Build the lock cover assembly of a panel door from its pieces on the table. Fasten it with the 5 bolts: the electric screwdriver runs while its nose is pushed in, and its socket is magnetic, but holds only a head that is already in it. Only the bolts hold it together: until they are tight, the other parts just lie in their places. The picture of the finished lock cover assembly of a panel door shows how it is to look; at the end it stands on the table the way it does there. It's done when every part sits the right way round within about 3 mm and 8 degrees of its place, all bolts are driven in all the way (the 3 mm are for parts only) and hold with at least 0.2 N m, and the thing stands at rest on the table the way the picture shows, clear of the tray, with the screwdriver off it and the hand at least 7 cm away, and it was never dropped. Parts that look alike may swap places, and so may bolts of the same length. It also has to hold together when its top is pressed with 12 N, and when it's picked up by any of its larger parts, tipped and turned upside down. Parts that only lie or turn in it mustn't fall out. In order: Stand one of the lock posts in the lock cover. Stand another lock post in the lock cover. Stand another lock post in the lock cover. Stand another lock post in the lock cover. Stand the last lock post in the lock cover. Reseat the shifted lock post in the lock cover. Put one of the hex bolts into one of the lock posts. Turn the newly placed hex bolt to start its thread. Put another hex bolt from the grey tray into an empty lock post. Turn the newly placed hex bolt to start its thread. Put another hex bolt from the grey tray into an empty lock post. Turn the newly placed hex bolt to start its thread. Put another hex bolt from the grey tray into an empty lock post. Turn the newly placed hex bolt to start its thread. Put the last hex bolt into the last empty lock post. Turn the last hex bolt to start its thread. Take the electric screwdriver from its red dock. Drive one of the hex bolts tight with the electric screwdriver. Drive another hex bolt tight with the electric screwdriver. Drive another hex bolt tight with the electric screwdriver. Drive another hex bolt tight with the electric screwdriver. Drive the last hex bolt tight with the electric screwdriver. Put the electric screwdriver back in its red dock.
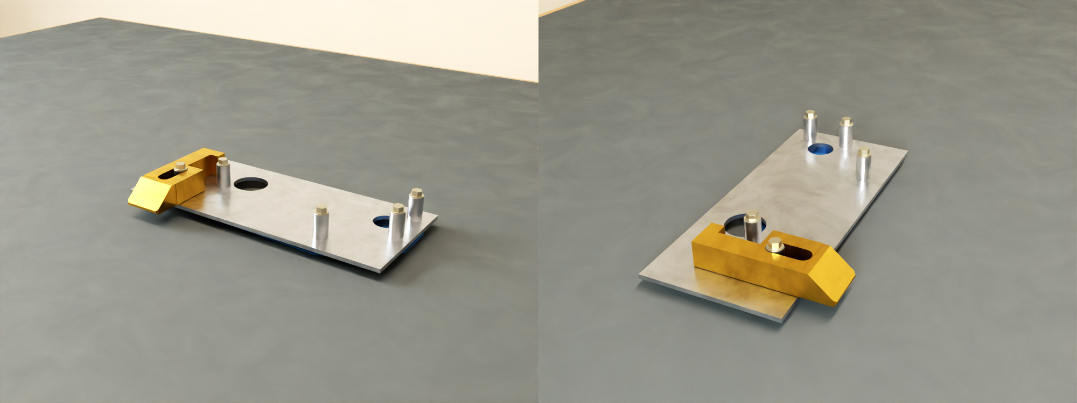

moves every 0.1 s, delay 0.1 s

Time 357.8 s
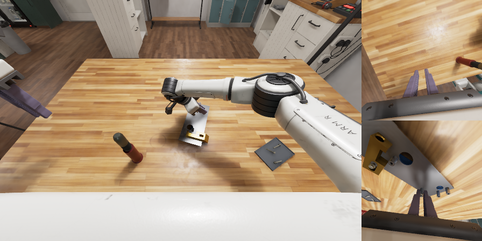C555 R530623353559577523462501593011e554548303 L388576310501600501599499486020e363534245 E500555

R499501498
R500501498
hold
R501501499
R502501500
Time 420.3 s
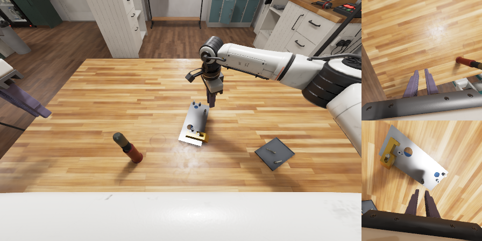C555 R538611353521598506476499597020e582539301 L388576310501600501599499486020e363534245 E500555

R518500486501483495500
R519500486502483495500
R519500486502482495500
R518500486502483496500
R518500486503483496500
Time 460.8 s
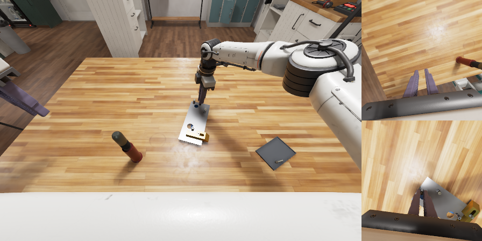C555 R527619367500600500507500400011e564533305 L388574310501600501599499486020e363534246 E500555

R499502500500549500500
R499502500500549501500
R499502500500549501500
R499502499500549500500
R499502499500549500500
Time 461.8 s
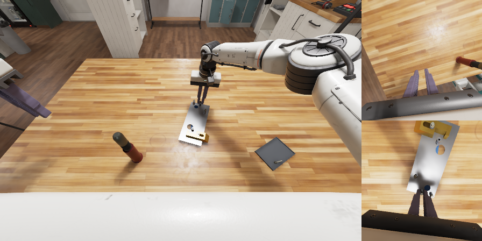C555 R526621367499600500403499524011e564531305 L388575310501600501599499486020e363534245 E500555

R501501500500548500500
R501502500500548499500
R500502500500549499500
R501502500500549500500
R501502500499548500500
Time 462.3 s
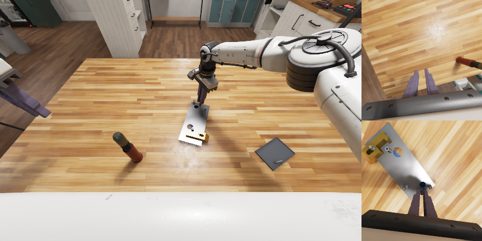C555 R526621367500600501462499593011e563529305 L388575310501600501599499486020e363534245 E500555

R501501500499548500500
R501502499500543499500
R500502499500533499500
R500500500499521500500
R501498500499509500500
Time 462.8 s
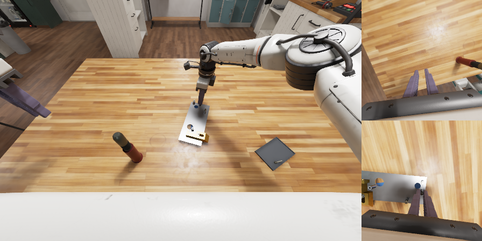C555 R526621367500600501537499593011e562528305 L388575310501600501599499486020e363534245 E500555

R501497499
hold
R501497500
hold
hold
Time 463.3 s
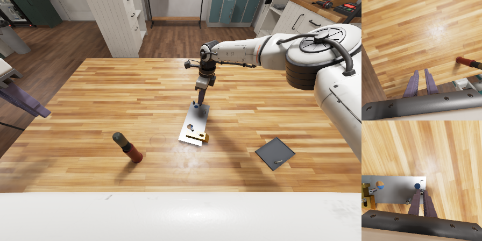C555 R527621367500600500541500591011e562528305 L388575310501600500599499486020e363534245 E500555

hold
R500497500500500500515
R500497500500500500509
hold
hold
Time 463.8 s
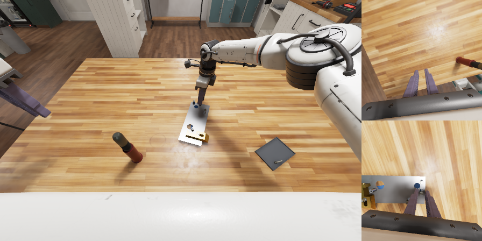C555 R527620367500600500541500591026e562528305 L388575310501600501599499486020e363534245 E500555

hold
hold
hold
R500501500
hold
hold
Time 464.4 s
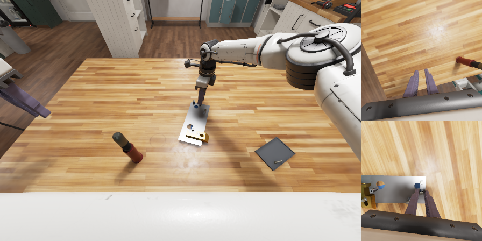C555 R527620367500600500541500591020e561528305 L388575310501600501599499486020e363534245 E500555

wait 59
R500497500
R500495500
R501491499
R503488497500499499500
R508486491499497498500
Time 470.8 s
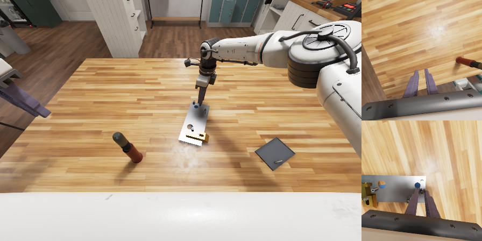C555 R527618367500600500541500591020e562526305 L388575310501600501599499486020e363534245 E500555

R514487484498496496500
R522488476498494494500
R528492469497493493500
R533495466497492492500e532486491
R536498464497492492500
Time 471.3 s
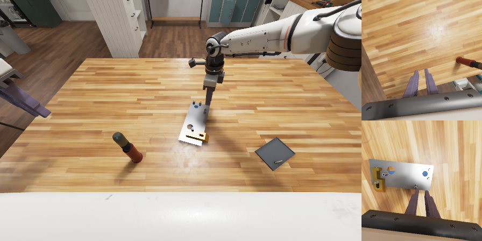C555 R536611356509600498532499595020e572515302 L388575310501600501599499486020e363534245 E500555

R536499463497492492500e531491488
R534498463497491492500e529494488
R534499463497491491500e529498488
R534500463497492491500e529501487
R534501463498492491500e530506486
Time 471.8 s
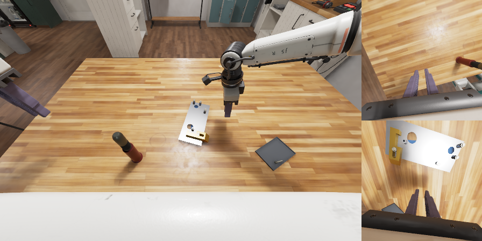C555 R555610336525597497516499599020e590510295 L388575310501600501599499486020e363534245 E500555

R535501463499492491500e532510484
R535502462499492491500e533516483
R535503463498492491500e533523481
R536505464499492491500e530521479
R536507464500491491500e527518478
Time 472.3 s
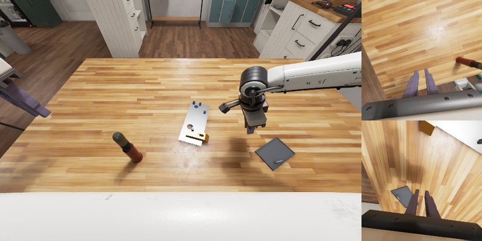C555 R575611315540592501500499600020e609517285 L388575310501600501599499486020e363534245 E500555

R535509464500491491500e525519477
R534511465500492491500e524523475
R531513467500493491500e521526474
R527514471501493492500e517524477 Le500502501
R520513478501494493500e512521481
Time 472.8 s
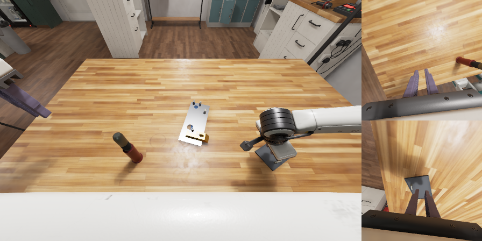C555 R594616296554584510483499599020e623529271 L388575310501600501599499486020e363534246 E500555

R514512483501496495500
R508511490500498497500
R503506496500499499500
R501503499
hold
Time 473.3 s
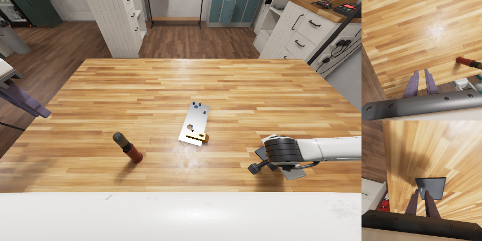C555 R601623288560579515476499597020e627537265 L388576310501600500599499486020e363534245 E500555

hold
hold
hold
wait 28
R500502500e501505499
R500505500499500500500 Le500503501
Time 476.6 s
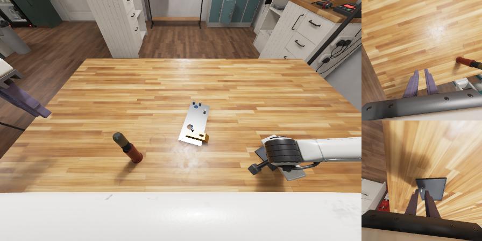C555 R601623288559579515476499597020e627536265 L388575310501600501599499486020e363533245 E500555

R501506500e500508498
R500508500
R500508499
R500504500
hold
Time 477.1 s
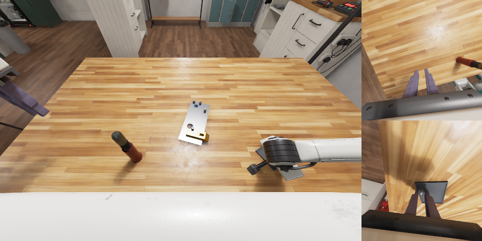C555 R601625288559579514476500597020e627538265 L388574310501600501599499486020e363533245 E500555

R501501500
R501501500500500500487
hold
hold
R500501502
hold
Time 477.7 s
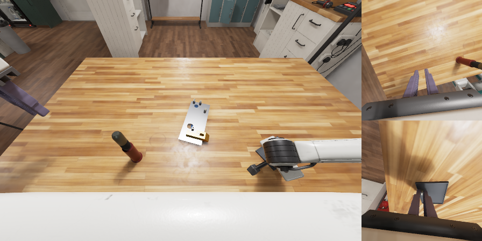C555 R601625287560579514476500597010e627538265 L388574310501600501599499486020e363533246 E500555

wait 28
R500500501
R499497503500499501500
R496492506499498503500
R491488510498497506500
R485485514497496509500
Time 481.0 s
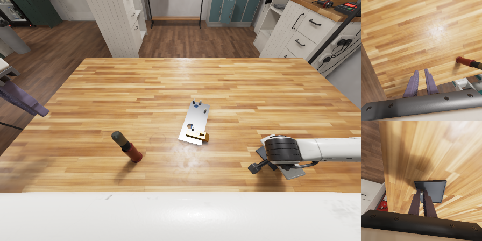C555 R600623289558580515475500597010e628537263 L388574310501600501599499486020e363533246 E500555

R478484518496494512500
R471484519495493514500
R467487518494493515500
R466490518493493515500
R465492517493493515500e496491508
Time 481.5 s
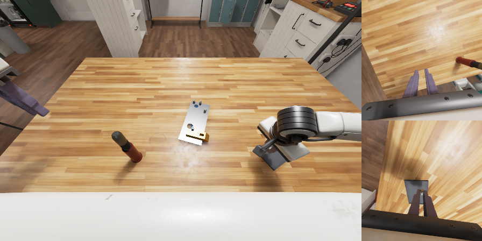C555 R587615298536592512464502593010e629532261 L388574310501600501599499486020e363533246 E500555

R464493517493492516500
R464493516492492516500
R464494515492492515500
R464495514492492514500
R464494514491493514500
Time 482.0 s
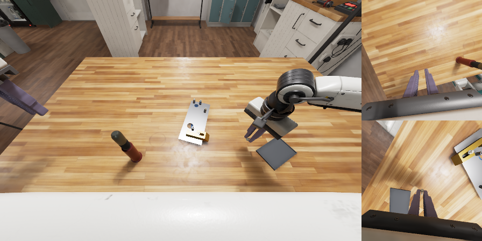C555 R567610307507600501449503586010e625528268 L388573310501600501599499486020e363533246 E500555

R465495514490493514500
R465496514490492514500e483502522
R464497513490492514500
R464497513490492513500
R464498513489492512500
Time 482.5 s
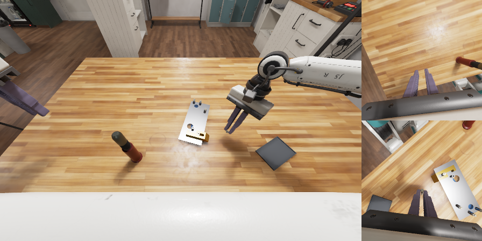C555 R547608315482596480436504577010e616530281 L388574310501600501599499486020e363534246 E500555

R464499513489493512500
R464500513488493512500
R465502513488492511500
R465503514489492510500
R468505513490494509500
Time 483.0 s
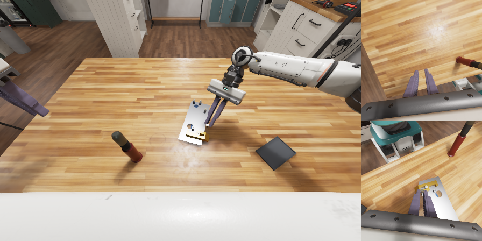C555 R527608322466582455424504565010e596539295 L388574310501600501599499486020e363533246 E500555

R475507509491495507500
R483508506494496505500
R491507503497498503500
R497505501
R500503501
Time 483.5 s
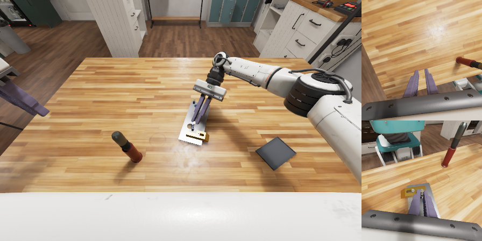C555 R515611326462570439417504556010e575547302 L388574310501600501599499486020e363533245 E500555

hold
hold
hold
hold
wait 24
R500501500499499499500
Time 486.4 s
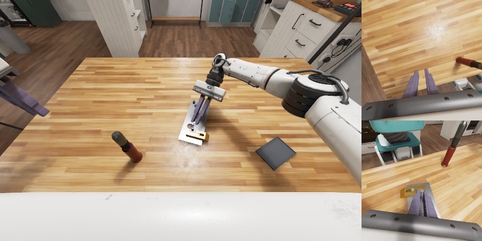C555 R514612327462570440418504557010e574548302 L388574310501600501599499486020e363533246 E500555

R500502500498498498500
R499503500498497498500
R500504500498496498500
R500504500
R500504500
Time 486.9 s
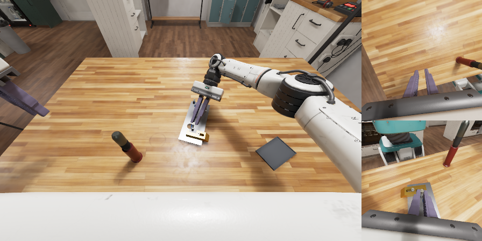C555 R514613327466569436415508553010e567548303 L388574310501600501599499486020e363533246 E500555

hold
R500502500
hold
hold
hold
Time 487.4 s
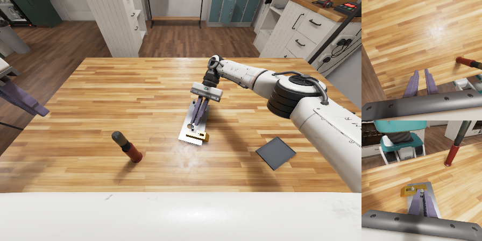C555 R514615327467569436415508552010e566549303 L388574310501600501599499486020e363533246 E500555

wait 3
R500501500
R500502500
R500504499
R500506499
R500507500
R500506500
